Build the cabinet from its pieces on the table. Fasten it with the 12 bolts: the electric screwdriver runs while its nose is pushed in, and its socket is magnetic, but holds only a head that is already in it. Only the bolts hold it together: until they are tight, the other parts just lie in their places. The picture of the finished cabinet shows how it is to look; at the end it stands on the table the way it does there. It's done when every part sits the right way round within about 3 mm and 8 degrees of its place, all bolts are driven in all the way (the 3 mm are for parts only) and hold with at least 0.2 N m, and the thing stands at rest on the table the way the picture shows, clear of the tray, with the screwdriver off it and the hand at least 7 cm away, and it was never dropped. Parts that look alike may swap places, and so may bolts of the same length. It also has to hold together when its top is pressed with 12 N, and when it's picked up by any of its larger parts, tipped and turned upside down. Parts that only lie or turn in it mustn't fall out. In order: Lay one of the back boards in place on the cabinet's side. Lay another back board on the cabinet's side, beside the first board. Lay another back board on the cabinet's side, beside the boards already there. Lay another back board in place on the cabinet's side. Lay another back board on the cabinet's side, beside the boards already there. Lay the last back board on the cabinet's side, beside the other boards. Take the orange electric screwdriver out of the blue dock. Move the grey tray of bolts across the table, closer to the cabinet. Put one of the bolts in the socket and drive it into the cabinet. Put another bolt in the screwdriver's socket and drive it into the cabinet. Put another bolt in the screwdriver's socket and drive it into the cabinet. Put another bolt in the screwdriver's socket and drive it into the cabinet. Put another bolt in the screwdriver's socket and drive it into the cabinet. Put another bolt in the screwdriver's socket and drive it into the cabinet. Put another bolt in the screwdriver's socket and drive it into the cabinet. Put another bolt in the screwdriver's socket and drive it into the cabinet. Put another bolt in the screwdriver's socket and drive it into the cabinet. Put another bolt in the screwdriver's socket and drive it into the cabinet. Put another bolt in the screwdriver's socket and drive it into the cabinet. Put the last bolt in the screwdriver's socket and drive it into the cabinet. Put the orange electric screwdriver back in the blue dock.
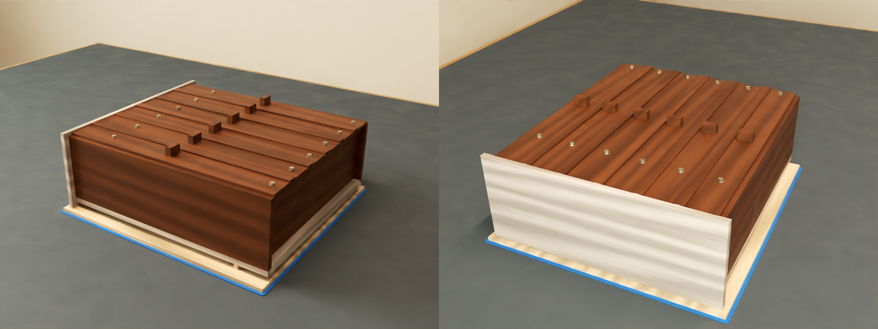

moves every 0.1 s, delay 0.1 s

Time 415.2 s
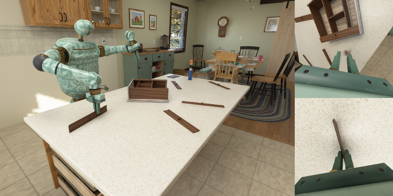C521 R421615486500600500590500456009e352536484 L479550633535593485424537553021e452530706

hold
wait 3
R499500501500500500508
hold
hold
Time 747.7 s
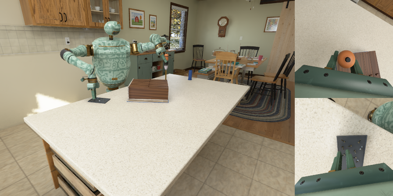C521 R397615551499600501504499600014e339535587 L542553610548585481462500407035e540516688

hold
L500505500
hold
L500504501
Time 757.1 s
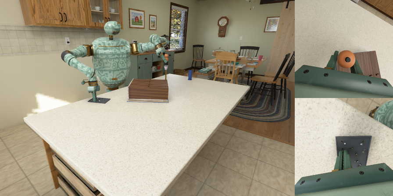C521 R397620551500600500504500600002e340539587 L542553610548585480462500407035e540516688

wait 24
R500500500 L500504501
R500496501500499500500 L500500500501503501500
R502490502500497499500 L499494500501506501500
R506483506501490496500 L493487499501512501500
R510480511502481493500 L485481497500517501500
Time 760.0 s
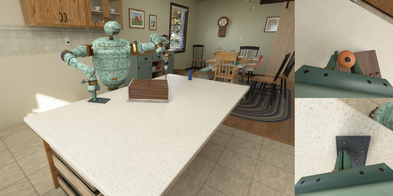C521 R398618551501600500499500600002e339537587 L542552609547585478457501410035e541516689

R513483517501472490500 L471479495500521501500
R516487521501465487500 L462487492500524500500
R518490522499461485500 L455494489500525500500
R518490521498461484500 L451498488500525500500
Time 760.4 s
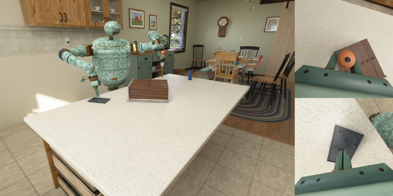C521 R404611558516599505456502590002e333536588 L529546606537586465430501429035e540515689

R517490521496462483500e489502504 L449498488499525500500
R517490521494462482500 L448497488499525500500
R517491520491462481500 L447498489500526500500
R516493518490463481500 L446500490500526500500
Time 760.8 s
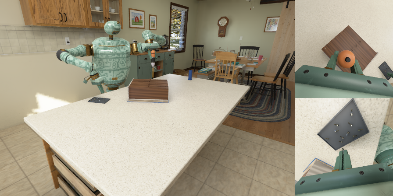C521 R412607567535593513417525550002e328538590 L507545601521586453409501460035e538515682

R516494517488465480500 L446500490500525500500
R516493517487466479500 L447499490500525500500
R517493517485467479500 L448498489500526500500
R517494516483468478500 L449498489500526501500
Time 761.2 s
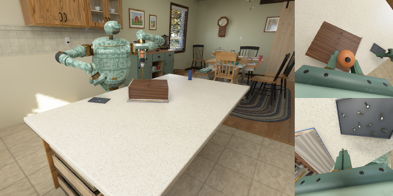C521 R420604574553582520416555496002e325544592 L484545597503586449400501497035e534515671

R517495515481469477500 L449498489500525501500
R518495515480471477500 L448498489499525500500
R519496514478472476500 L448498489499525500500
R519496513477474476500 L452500491500524501500
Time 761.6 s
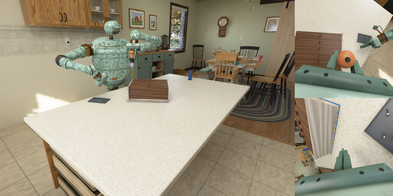C521 R428602581568569525451568446002e324552594 L462545592483586452406501535035e526517658

R519496513476476475500 L460504493500522501500
R521497513475477475500 L469508494499520500500
R522496512473479474500 L481509496499514500500
R522494511472480474500 L491507498500508501500
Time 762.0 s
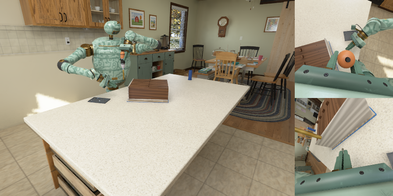C521 R436600586580551530500550414002e326562597 L446548589469586460422501562035e520522650

R519492510473483475500 L497503500500504501500
R516491507476487478500
R510491504482491483500 L500499501
R505492502489494489500
